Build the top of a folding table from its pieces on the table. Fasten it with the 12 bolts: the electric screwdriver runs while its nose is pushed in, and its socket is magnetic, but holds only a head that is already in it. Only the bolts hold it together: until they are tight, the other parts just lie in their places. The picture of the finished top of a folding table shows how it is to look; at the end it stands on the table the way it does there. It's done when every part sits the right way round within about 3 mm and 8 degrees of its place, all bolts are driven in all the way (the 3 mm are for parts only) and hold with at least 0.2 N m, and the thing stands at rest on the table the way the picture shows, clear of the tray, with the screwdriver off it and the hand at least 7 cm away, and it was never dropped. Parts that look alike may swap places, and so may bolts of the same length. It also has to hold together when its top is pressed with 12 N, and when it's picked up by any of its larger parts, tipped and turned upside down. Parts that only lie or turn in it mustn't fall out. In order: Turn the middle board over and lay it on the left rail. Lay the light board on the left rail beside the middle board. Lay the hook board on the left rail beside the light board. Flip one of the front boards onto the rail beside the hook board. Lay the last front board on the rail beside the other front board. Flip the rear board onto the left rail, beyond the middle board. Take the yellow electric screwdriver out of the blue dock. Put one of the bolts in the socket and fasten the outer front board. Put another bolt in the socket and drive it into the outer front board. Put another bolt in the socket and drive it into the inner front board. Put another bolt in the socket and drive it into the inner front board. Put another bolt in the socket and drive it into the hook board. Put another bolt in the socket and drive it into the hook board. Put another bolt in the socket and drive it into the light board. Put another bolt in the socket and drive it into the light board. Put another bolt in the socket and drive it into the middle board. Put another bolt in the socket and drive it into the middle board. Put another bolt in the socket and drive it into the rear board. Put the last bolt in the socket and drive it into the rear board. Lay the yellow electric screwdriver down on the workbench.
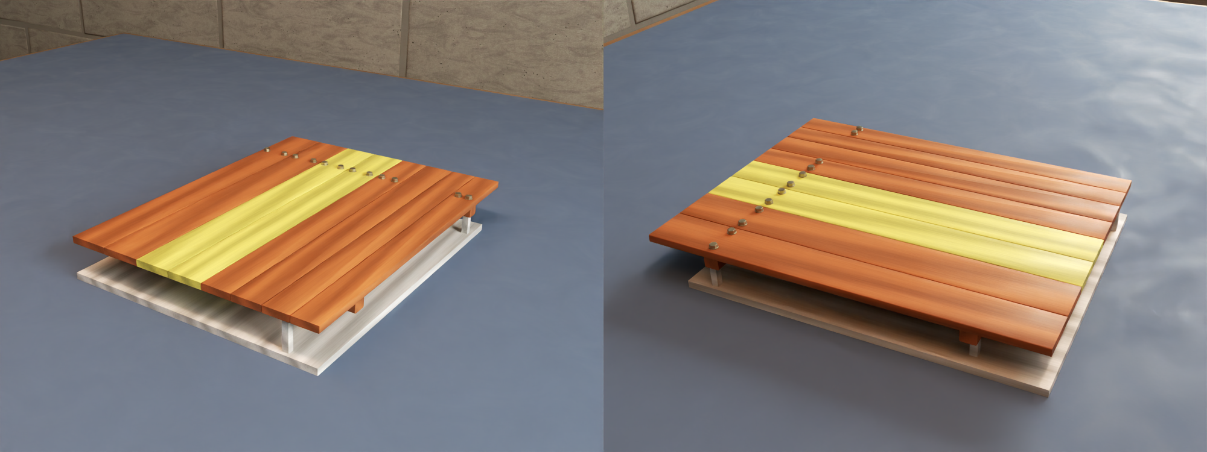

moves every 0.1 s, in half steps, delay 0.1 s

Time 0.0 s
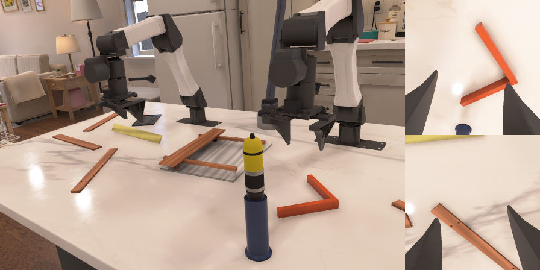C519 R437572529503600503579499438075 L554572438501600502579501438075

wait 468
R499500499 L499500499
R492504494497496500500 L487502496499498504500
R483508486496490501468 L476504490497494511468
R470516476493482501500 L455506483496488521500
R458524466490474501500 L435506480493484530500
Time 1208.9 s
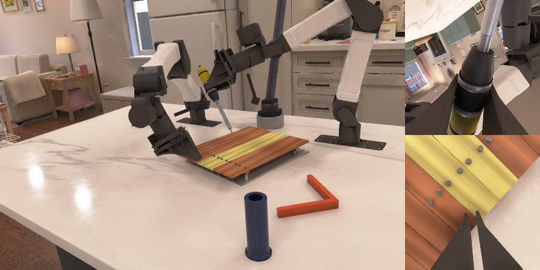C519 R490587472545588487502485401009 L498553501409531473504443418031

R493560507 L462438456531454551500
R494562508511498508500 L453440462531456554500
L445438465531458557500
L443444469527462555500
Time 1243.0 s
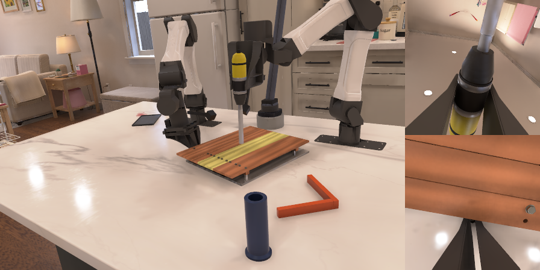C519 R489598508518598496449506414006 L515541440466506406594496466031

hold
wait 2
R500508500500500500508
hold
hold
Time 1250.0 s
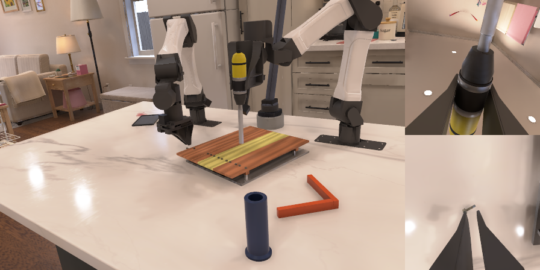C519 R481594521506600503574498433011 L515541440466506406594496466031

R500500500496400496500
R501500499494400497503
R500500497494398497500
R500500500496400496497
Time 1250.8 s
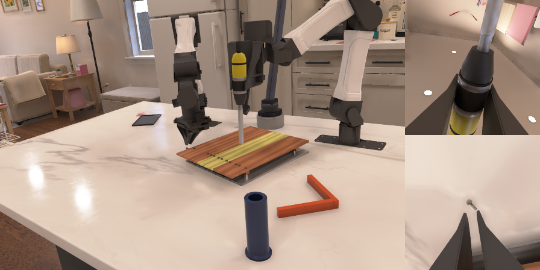C519 R480594520506600504580493560011 L515541440466506406594496466031

R499502504497472500500
R497504503500490500503
R497506503501496501500
R499508501501498501497
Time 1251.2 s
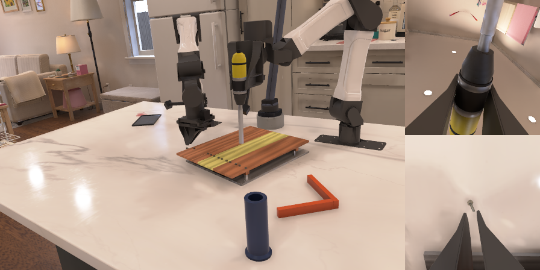C519 R480595521505600504563493578014 L515541440466506406594496466031

hold
hold
R499504501
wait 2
R499504499500498503503
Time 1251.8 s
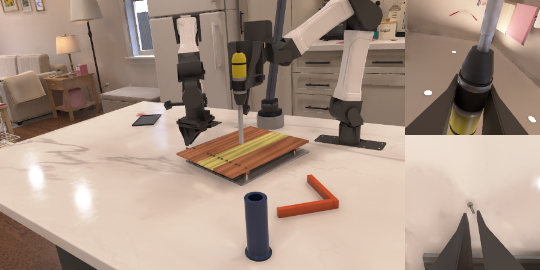C519 R480595521505600505562493578011 L515541440466506406594496466031

hold
R497504500500500500497
R499504501
hold
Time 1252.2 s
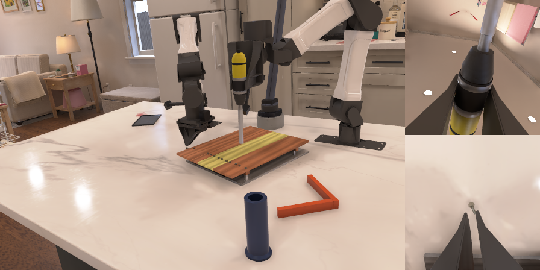C519 R479595521505600505562493578009 L515541440466506406594496466031

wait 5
R501502499500498500500
R501504499500494500500
R501504496499490499500
R504504496499488499500
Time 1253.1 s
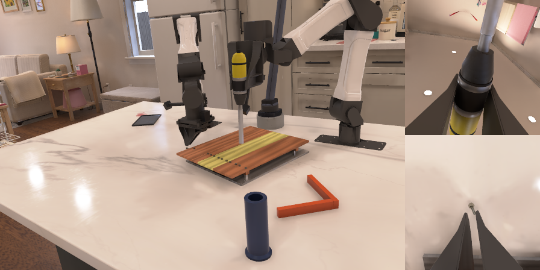C519 R480595521505600505560493579009 L515541440466506406594496466031

R506504497499486499500
R507504499499488499500
R504502499499492499500
hold
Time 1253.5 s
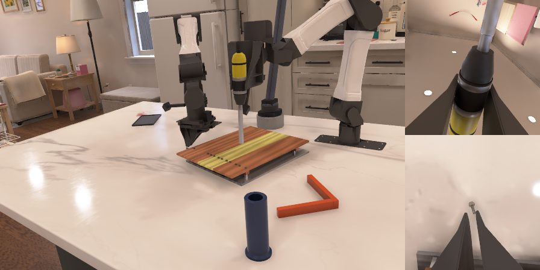C519 R480596521505600505554493584009 L515541440466506406594496466031

R501500499497498500500
hold
hold
R503498497499498499500
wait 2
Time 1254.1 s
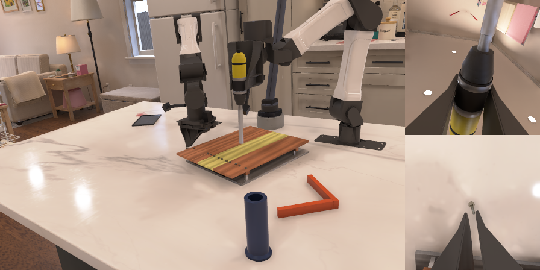C519 R480596521505600505553493585009 L515541440466506406594496466031

R503502497
R501508499500500500500
R503512500
R506514500
R504514501
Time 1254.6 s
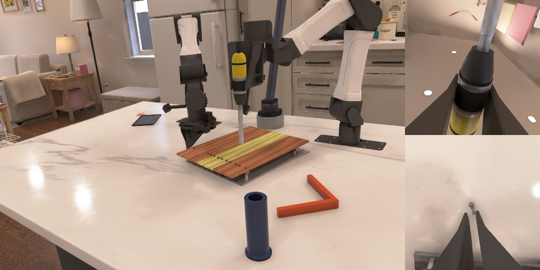C519 R481597521505600504553494585009 L515541440466506406594496466031

hold
hold
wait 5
R499508501
R499510501
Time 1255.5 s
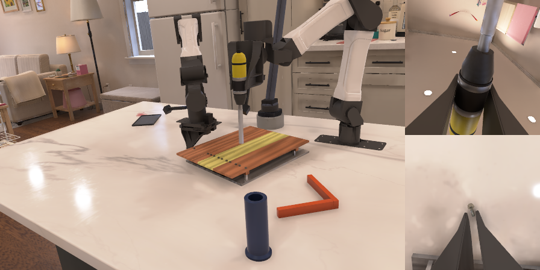C519 R481598521505600504553494585009 L515541440466506406594496466031

R501510501
hold
R501506501500500500497
hold
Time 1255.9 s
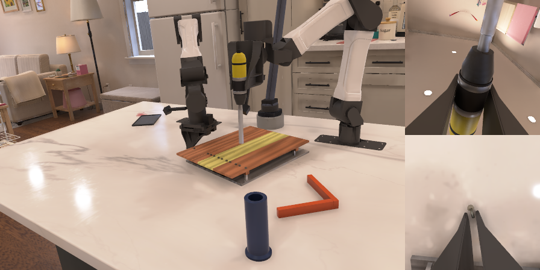C519 R481599521505600504553494585008 L515541440466506406594496466031

R499506501500500500497
hold
R499506499
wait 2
R500506497500500500505
